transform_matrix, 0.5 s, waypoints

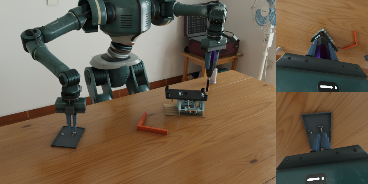R 407 -483 45, -1 0 -100, 52 85 0, 8. L 549 108 251, 0 0 -100, 1 -100 0, 32. Base. Camera 1435 -905 688, -74 53 -40, 57 82 4
right matrix: -0.854 0.520 -0.005 0.407 0.520 0.854 0.004 -0.483 0.007 0.001 -1.000 0.045; gripper: 0.008
left matrix: 1.000 0.007 0.001 0.549 0.007 -1.000 -0.002 0.108 0.001 0.002 -1.000 0.251; gripper: 0.032
base: 0.000 0.000 0.000

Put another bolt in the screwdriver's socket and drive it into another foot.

right matrix: -0.853 0.521 -0.004 0.407 0.521 0.854 0.005 -0.483 0.006 0.002 -1.000 0.045; gripper: 0.009
left matrix: 1.000 0.007 0.002 0.548 0.007 -1.000 -0.002 0.109 0.002 0.002 -1.000 0.248; gripper: 0.000
